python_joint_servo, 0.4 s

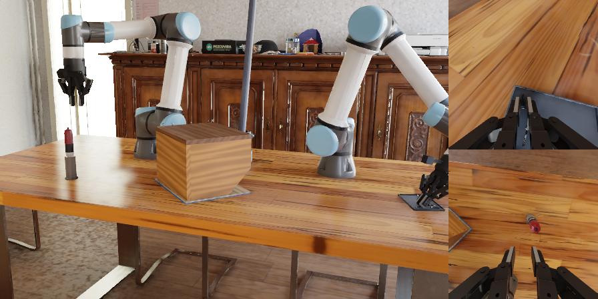R joints -27 -12 108 96 90 -33, 480 -482 302, 0 0 -100, 11 -99 0, 27. L joints -78 18 122 111 64 -142, 372 726 30, 33 -52 -79, -84 -54 0, 10. Camera 1868 602 491, -92 -33 -22, -34 94 0
right.servo_j([-0.468, -0.211, 1.878, 1.673, 1.575, -0.582])
right.gripper.move(0.027)
left.servo_j([-1.356, 0.315, 2.129, 1.941, 1.119, -2.471])
left.gripper.move(0.010)

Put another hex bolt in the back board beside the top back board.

left.servo_j([-1.356, 0.317, 2.130, 1.946, 1.119, -2.470])
left.gripper.move(0.000)
